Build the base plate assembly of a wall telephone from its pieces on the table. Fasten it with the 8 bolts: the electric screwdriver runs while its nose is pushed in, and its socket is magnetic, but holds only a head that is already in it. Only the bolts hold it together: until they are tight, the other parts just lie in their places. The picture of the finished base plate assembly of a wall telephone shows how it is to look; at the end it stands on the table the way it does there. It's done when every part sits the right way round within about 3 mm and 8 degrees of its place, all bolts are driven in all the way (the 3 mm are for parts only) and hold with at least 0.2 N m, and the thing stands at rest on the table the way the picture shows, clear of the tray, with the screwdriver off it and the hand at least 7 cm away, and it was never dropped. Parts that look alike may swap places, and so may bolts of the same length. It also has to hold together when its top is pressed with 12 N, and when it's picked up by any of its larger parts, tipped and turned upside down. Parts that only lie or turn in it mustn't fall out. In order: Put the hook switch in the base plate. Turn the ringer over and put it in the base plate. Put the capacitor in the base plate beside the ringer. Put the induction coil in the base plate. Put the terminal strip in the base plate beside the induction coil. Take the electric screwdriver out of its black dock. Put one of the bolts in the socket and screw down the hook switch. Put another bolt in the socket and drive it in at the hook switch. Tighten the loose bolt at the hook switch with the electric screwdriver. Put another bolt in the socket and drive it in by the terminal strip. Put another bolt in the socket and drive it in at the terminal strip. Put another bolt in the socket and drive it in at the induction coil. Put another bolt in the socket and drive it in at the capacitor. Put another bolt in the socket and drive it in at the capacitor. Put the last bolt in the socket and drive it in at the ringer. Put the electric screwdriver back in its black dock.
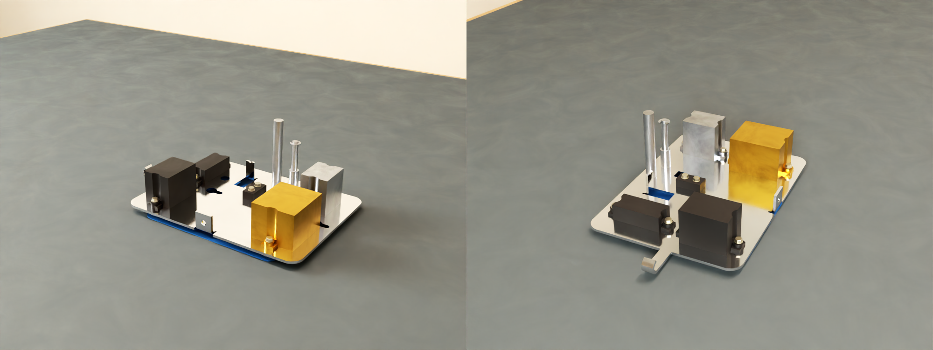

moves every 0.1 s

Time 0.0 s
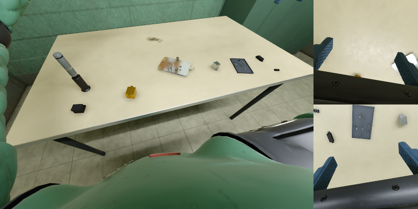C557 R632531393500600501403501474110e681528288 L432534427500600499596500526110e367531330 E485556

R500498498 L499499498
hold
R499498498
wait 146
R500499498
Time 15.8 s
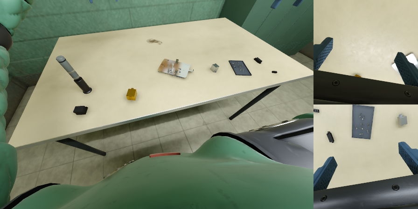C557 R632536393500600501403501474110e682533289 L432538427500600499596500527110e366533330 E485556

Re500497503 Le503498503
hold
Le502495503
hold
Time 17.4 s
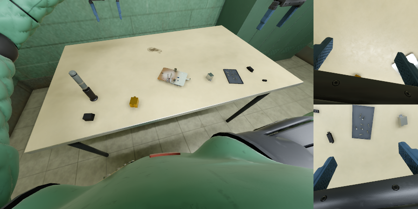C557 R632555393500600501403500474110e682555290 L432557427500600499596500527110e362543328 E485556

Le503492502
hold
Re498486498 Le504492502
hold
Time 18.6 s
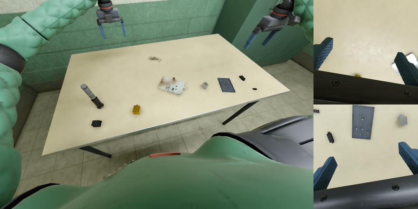C557 R632577393500600501403501474110e680574287 L431580426500600499596500527110e359554326 E485556

Re498486498 Le507498503
Re498485498
hold
Re498487499
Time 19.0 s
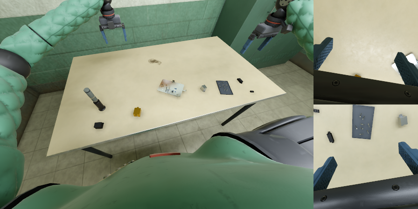C557 R632583392500600501403501474110e680578286 L432586426500600499596500527110e359558325 E485556

Re498486499
hold
Re498487499
hold
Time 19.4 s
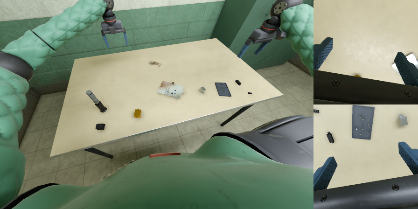C557 R632590392500600500403500474110e679583285 L432593426500600499596500527110e359562325 E485556

Re499485500
R499498498 L499499498
Re499485501
Le508502503
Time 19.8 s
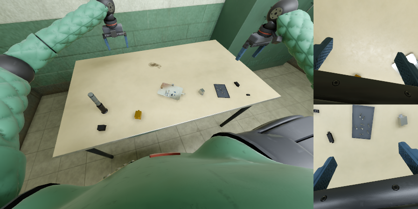C557 R632595392500600501403501474110e679585283 L432597426500600499596500527110e358564324 E485556

hold
hold
Le506497504
hold
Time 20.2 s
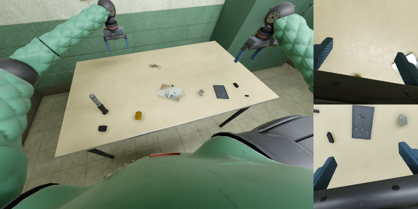C557 R632598392500600501403501474110e678587283 L432600426500600499596500526110e359567324 E485556

hold
Re500490502
hold
hold
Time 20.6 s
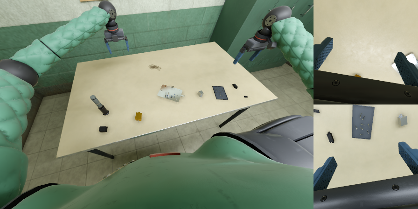C557 R632600392500600501403501474110e678588282 L432603426500600499596500527110e359568323 E485556

R499499498 L499500498
hold
hold
hold
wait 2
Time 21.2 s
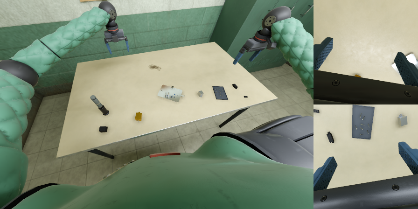C557 R632600392500600501403501474110e678588282 L432603426500600499596500527110e359568323 E485556

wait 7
R498498498 L498499498 B500499500
R497498498 L497499498 B500498500
R496498498 L496498499 B499497500
R496498498 L496498499 B499496500
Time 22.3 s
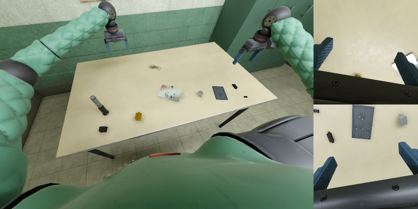C557 R631600392500600501403501474110e678588282 L431603426500600499596500526110e358568323 E485556

R495498498 L495498498 B499496500
R494498498 L494498498 B499495500
R492498498 L492499498 B499494500
R491498498 L491499498 B499493500
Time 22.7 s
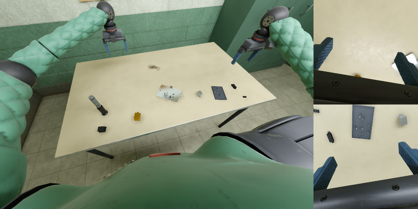C557 R629600392501600501403501474110e678587283 L429603426500600499596500527110e357568322 E485556

R491499498 L491498498 B498492500
R491498497 L491498498 B498491500
R491498497 L491498498 B498490500
R489498497 L489498498 B498490500
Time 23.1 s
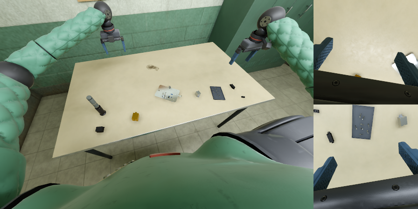C557 R625600392501600501403501474110e678586284 L425603426500600499596500526110e355568321 E485556

R488498498 L488498498 B498489500
R487498498 L487499498 B498488500
R486498497 L486499498 B497487500
R486499497 L487498497 B497487500
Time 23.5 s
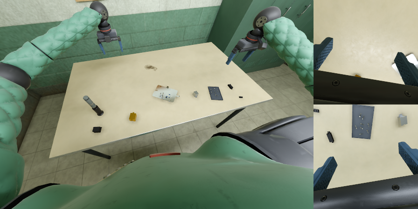C557 R621600392501600501403501474110e679584286 L421603426500600499596500527110e354568319 E485556

R486498497 L487498497 B497487500
R485497497 L484499497 B497486500
R484498497 L484499498 B497485500
R484498497 L484498498e499497499 B497485500
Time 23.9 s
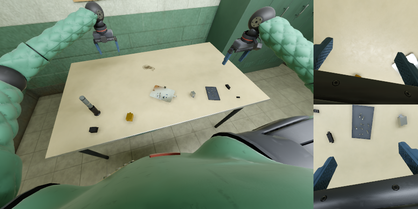C557 R614600392501600501403501474110e679581288 L414603425500600499596500527110e350568317 E485556

R485498497 L484498498 B497485500
R484498496 L483498497 B497484500
R483499496 L483499497 B497484500
R483498497 L483498498 B496484500
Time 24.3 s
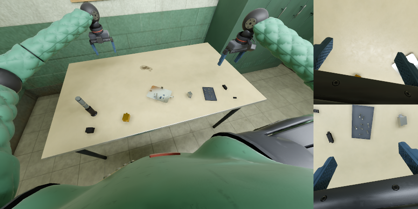C557 R607601391501600501403501474110e679577291 L407604425500600499596500527110e347568314 E485556

R483498497 L482498498 B496483500
R483499496 L483499497 B497483500
R483499496 L482498497 B497483500
R482498497 L481499497 B496482500
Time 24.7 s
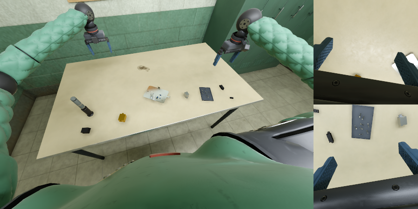C557 R600601391501600500403501474110e678576295 L400604424500600499596500526110e344568311 E485556

R482498496 L481498497 B496482500
R483498496 L482498497 B497482500
R482498496 L481498497 B497482500
R482499498 L481499498e499497499 B496482500
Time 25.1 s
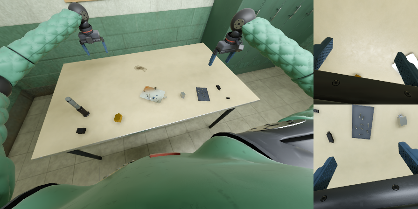C557 R592601390500600501403501474110e675581299 L393604424500600499596500526110e341568308 E485556

R483499497 L482499498 B496483500
R482498496 L482498497 B496483500
R482498497 L482499497 B497483500
R482498498 L482498498 B497483500
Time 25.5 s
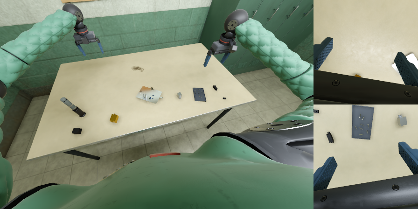C557 R585602389500600501403501474110e670587304 L385605423500600499596500527110e339567306 E485556

R483499498 L483499498 B496483500
R484499497 L484499497 B496484500
R484498496 L482498496 B497483500
R484498497 L484497497 B497484500
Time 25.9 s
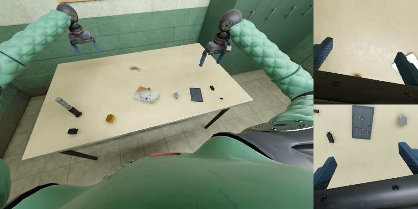C557 R578602389501600501403501474110e666592309 L378604423500600499596500526110e337567303 E485556

R484498498 L484499498 B497485500
R485499498 L484499498 B497486500
R485498498 L484499498 B497486500
R486498497 L486499498 B497486500
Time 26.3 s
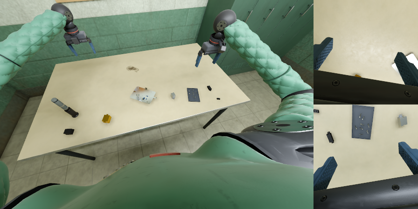C557 R572602389500600500403501474110e662596313 L372605422500600499596500527110e335567301 E485556

R486498497 L487499497 B497486500
R488499498e489506514 L489498498 B498488500
R488498498 L488498498e502497503 B498488500
R488498498e491503512 L487499498 B498489500
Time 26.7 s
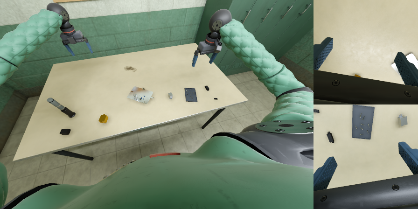C557 R567601388501600500403501474110e659597317 L367604422500600499596500526110e334566300 E485556

R489498498 L488498498 B498490501
R490498497 L490499497 B498491500
R490498497e491504510 L491498497 B498491500
R491499498 L491499498 B498492500
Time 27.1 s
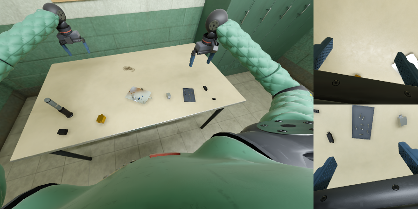C557 R563601388500600500404501474110e657597320 L363604422500600499596500526110e333565298 E485556

R493499499 L492498499 B498493500
R493499498e492503509 L493499498 B499493500
R494498498 L494499498 B499494500
R495498499 L495499499 B499495500
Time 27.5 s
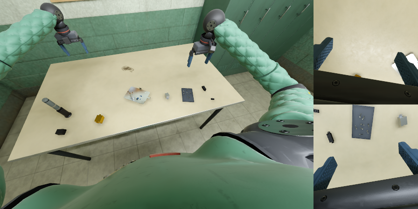C557 R560601388500600501403501474110e656596322 L360604422500600499596500527110e332565298 E485556

R495498498 L496498498 B499496500
L496498498
R498498498 B500498500
R498499498
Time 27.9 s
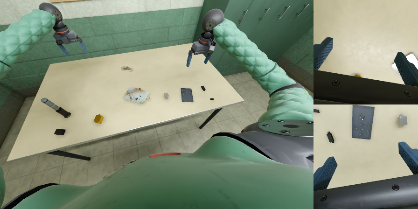C557 R559601388500600500403501474110e655597323 L359604422500600499596500527110e332565298 E485556

R499499499
hold
L499499498
R499498498
